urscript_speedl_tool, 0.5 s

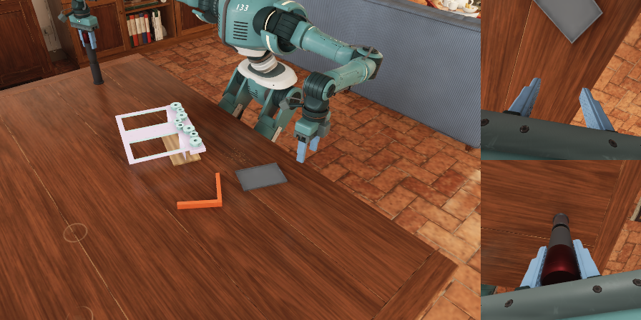R -636 615 1508, 0 100 0, -90 0 44, 38. L 205 630 804, -1 100 0, 63 1 78, 60. Base. Camera 1554, 1 64 77, 100 -2 0

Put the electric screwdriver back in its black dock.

speedl(in_tool([0.000, 0.000, 0.001, 0.00, 0.01, 0.00]), a=5) # right
rq_move(117) # right
speedl(in_tool([0.000, 0.000, 0.000, 0.00, 0.00, 0.00]), a=5) # left
rq_move(116) # left
set_base([0.000, 0.000, 0.000])
